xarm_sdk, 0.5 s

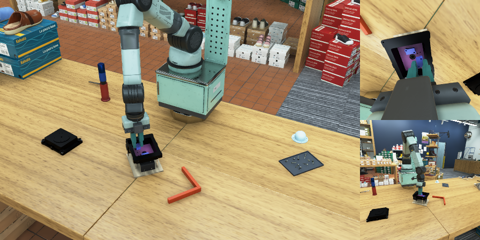R 430 -7 105, 0 0 -100, 74 -67 0, 16. Camera 1320 670 973, -72 -40 -57, -48 88 0
arm.set_servo_cartesian([430.4, -6.9, 105.3, 179.8, 0.0, 47.8])
arm.set_gripper_position(145)

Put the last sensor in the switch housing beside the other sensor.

arm.set_servo_cartesian([428.7, -6.1, 93.2, 179.8, 0.0, 47.8])
arm.set_gripper_position(0)
